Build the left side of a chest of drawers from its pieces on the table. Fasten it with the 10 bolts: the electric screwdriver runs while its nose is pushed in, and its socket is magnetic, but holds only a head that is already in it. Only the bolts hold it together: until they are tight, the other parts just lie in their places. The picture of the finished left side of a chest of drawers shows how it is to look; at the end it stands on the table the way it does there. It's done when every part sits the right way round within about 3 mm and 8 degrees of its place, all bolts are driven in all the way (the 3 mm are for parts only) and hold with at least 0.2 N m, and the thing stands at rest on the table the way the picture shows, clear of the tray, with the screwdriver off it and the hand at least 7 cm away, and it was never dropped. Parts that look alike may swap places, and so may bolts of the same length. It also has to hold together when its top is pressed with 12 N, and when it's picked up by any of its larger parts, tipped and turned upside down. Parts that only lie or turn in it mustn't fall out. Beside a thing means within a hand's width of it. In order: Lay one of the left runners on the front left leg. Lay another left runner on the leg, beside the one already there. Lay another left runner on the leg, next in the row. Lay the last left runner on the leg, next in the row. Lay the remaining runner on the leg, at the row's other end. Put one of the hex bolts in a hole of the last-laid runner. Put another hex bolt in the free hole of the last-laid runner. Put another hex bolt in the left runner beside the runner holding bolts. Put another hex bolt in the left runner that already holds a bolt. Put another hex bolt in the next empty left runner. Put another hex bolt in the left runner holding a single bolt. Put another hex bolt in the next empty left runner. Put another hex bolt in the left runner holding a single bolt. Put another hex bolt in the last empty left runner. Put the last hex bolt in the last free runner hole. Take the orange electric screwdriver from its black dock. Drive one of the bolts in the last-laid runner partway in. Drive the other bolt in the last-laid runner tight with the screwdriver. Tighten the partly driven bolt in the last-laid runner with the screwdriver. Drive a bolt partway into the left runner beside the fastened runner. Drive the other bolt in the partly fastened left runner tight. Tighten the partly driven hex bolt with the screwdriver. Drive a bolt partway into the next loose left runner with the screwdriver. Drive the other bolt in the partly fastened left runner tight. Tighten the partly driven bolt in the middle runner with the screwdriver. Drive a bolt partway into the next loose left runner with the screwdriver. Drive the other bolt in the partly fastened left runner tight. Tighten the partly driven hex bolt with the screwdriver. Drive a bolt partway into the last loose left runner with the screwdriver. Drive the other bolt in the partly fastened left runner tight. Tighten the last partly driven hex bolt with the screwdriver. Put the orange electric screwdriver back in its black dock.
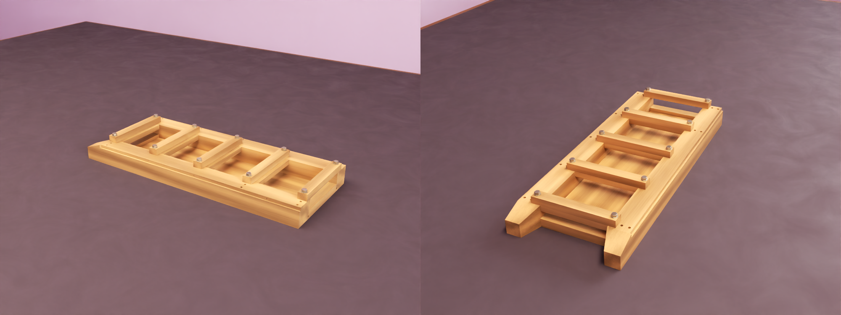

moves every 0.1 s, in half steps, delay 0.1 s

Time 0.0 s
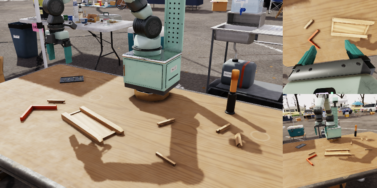C524 R411589535500600500586500449094e467485574

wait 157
R500502502500502500500
R496512510500508500500
R488524520500516500494
R478542532500528500500
R469558542500538500488
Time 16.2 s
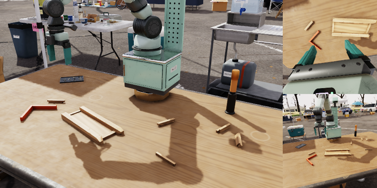C524 R410592537500600500583500444094e466486573

R465572550500548500500
R463580554500552500495
R463582558500554500500
R465578560500552500495
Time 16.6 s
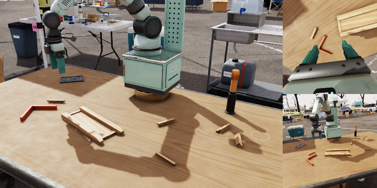C524 R403606547501600500559500420077e457492572

R467576560500552502500
R469578558500552502495
R471574552500548500500
R471570550500544500500
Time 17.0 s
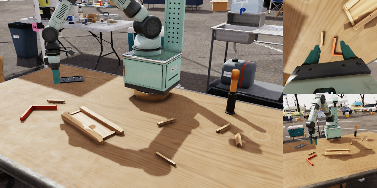C524 R396624560500600500524500403067e446502571

R475562540500536500500
R482552530500528502497
R488540518500516502500
R492528510500508500500
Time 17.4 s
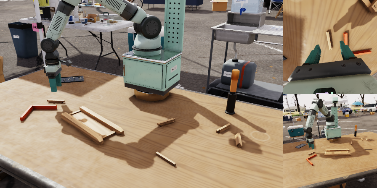C524 R390637569501600500495500400064e437512573

R498514504
R500504500
hold
hold
hold
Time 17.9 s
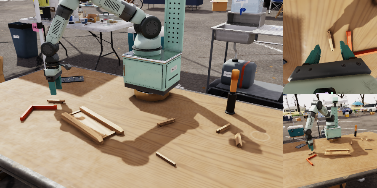C524 R389641570501600500492500400064e435515573

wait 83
R498506500500500500487
R494520500500498500500
R492536500500496500472
R490550500
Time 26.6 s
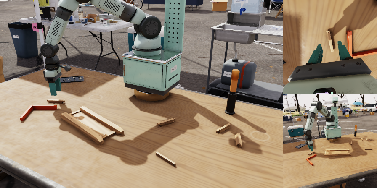C524 R389644570501600500493500400044e434516573

R492552500500498500495
R496540500
R498524500500500502476
R500512500
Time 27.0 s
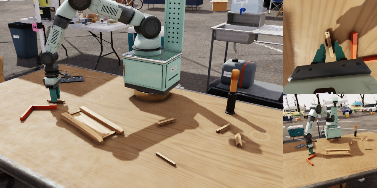C524 R387654570501600500494500400025e430525573

hold
hold
hold
hold
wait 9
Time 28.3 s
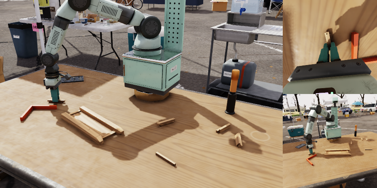C524 R387654570500600500494500400011e429526573

hold
R500488498
R502470498
R508452490500512500500
R520444480500530498500
R530450468500544498500
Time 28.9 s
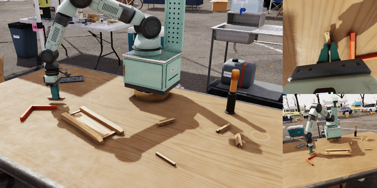C524 R388648569500600500491500400011e432521572

R537464460500552498500
R541476457500558498500
R543482459498558498500
R543484459498560498500
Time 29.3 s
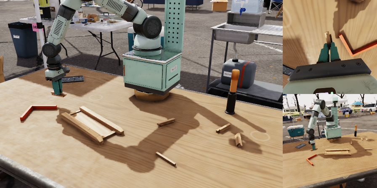C524 R395640561501600500455500411011e441513563

R539488461500558498500
R539494459500558498500
R539496459498558498500
R537496458498558500500
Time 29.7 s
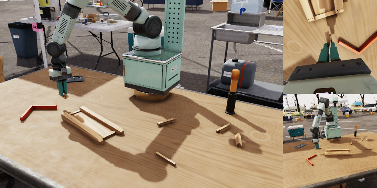C524 R405637552502600498421501439011e449511555

R537498460498558500500
R539498459498558500500
R537498460498558500500
R539498459498558500500
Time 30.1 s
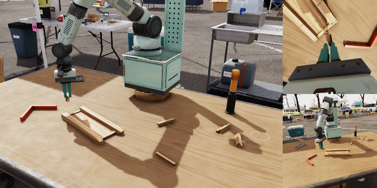C524 R413637543501600496402500479011e457509547

R539496459498558500500
R539496457498558500500
R539496459498558500500
R541500459498558500500
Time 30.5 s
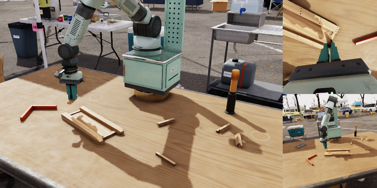C524 R421636534499600495403500523011e467509540

R541504461498558500500
R532516466500550500500
R526530468500540500500
R516534478498526500500
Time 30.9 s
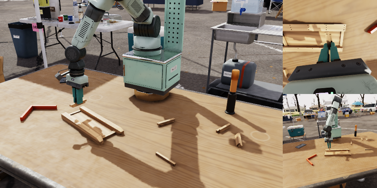C524 R429637526496600495421500561011e477511532

R508530490
R502520498500502502500
hold
hold
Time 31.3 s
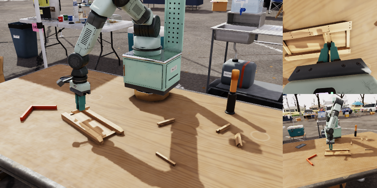C524 R431643523495600495428500570011e477515529

R500500500
hold
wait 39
R498504500500502500500
R498510502
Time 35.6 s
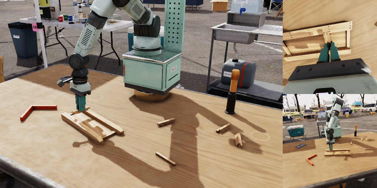C524 R431644523495600495428500570011e477516529

R496510502500502500500
R496510502500504500500
R496510502
R498510502
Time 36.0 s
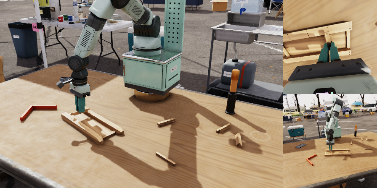C524 R431646523495600495430500571011e476517529

R498510500
R500508500
R502506502
R504502504500502498500
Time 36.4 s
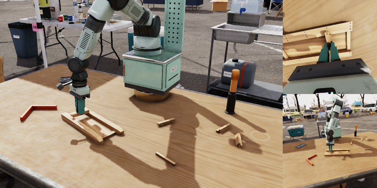C524 R430648523495600495430500571011e474519528

R502502502502502496500
R500504500504500496500
R500506500504498496500
R500504500504500496500
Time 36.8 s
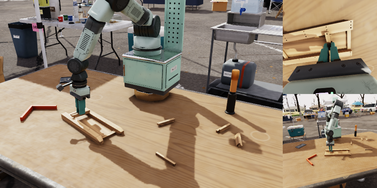C524 R431649524497600497431500572011e475520527

R500506500504500496500
R500506500504500496500
R500506500
R500506500
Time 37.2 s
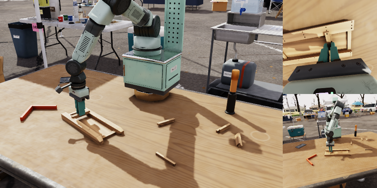C524 R431650524500600500430500572011e476523526

R500500500
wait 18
R500500500500500500511
hold
hold
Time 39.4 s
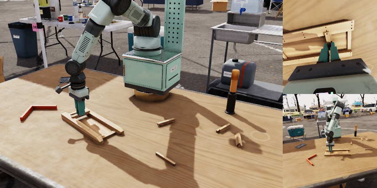C524 R431650524500600500430500572011e476523526

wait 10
R500500500500500500503
R500488500
R500468502500500500513
R510454498500492500500
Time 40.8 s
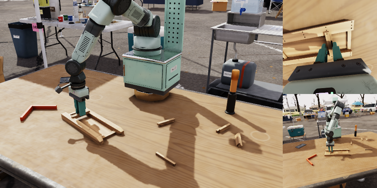C524 R431649524500600500430500572022e476522526

R524446492500480500503
R548454487500464500500
R568472483500450500500
R580486479502444500500
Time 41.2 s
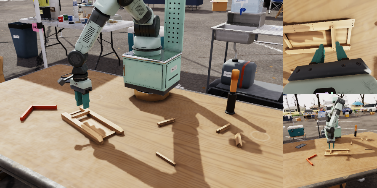C524 R436638522500600500421500561038e483513528

R578492477502442500504
R576494477500442500500
R578496477500442498500
R578496475500444498500
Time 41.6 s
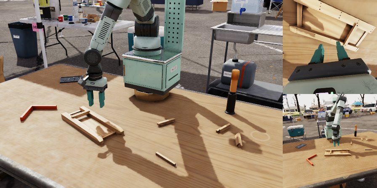C524 R453636518500600500402500521042e492507531

R574496475500444500505
R570496473500442500500
R566498473500442500500
R562500477500444500500
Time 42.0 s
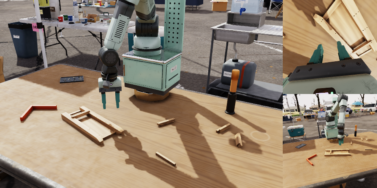C524 R470635512500600500402500478047e500503532

R564500479500444500504
R568500483500442500500
R570498487500442500500
R570500493502442500500
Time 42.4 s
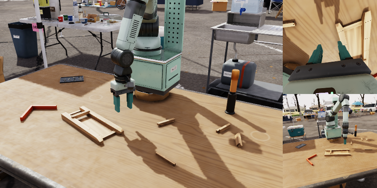C524 R484635507500600500421500439051e507502532

R570502499500442500505
R570502501500442500500
R572500503500442500500
R566500507500444500500
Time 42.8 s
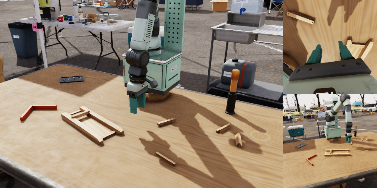C524 R499635506499600501455500411056e515501533

R566502509500442500504
R566504513500442500500
R568504521502442500500
R564506523500444500500
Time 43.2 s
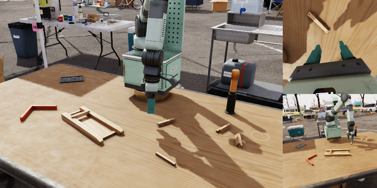C524 R514636508499600500498500400060e521500535

R560508521500446500504
R556510519500450498500
R546512519500458498500
R532516512500472500500
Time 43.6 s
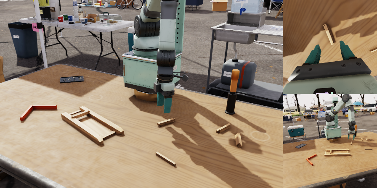C524 R527637513499600500538500407064e528500537

R522518506500484500500
R510514502500492500500
hold
hold
